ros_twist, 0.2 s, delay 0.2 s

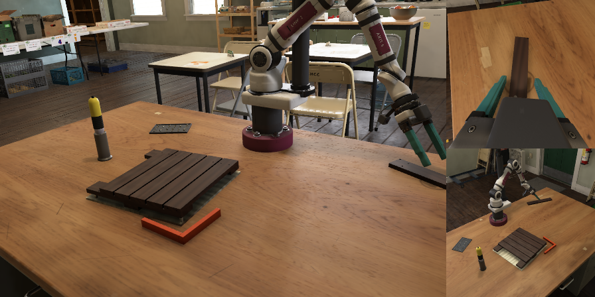R 10 510 62, 24 59 -77, 93 -37 1, 62. Camera 1049 673 506, -71 -59 -38, -62 78 -7

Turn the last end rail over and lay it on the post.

twist: {linear: {x: 0.000, y: 0.000, z: 0.000}, angular: {x: 0.00, y: 0.00, z: 0.00}}
gripper: {position: 0.062}
